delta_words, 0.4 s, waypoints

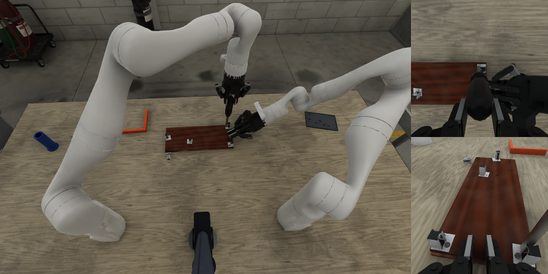R 130 776 531, -84 50 -19, -23 0 97, 13. L 103 607 577, 0 100 0, 100 0 6, 28. Camera 813, 0 84 55, 100 0 0

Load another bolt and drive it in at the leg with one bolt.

R left 1 down 1 tipaway 0 close 1 L left 1 down 9 away 1 tipaway 0 close 28
